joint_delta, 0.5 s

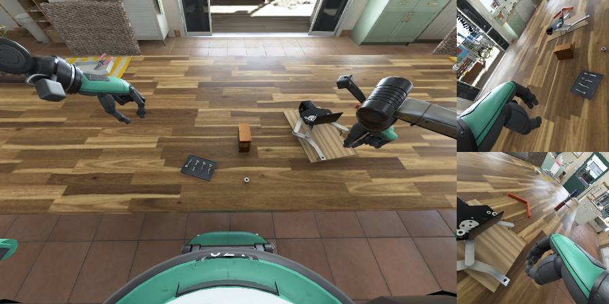R joints 63 81 -65 127 -132 103 -64, 413 -387 125, 0 1 -100, 29 -96 -1, 10, tips 15 33 124, 23 59 125, 6 58 125, -10 42 59, -22 40 53. L joints 53 81 -42 116 94 -60 -14, 468 270 192, 0 0 -100, -71 71 0, 23, tips 15 -28 125, 23 -66 126, 7 -66 126, -10 -41 65, -22 -39 59. Torso joints 229. Base. Head -1 49. Camera 137 -1 506, 54 -1 -84, -1 -100 0

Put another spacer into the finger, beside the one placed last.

R574363530266460456282490t499505499i500498499m500496498r500500500l501500501 L500500500500500499500501t500500500m500500500r500500500l500500500 B500500500
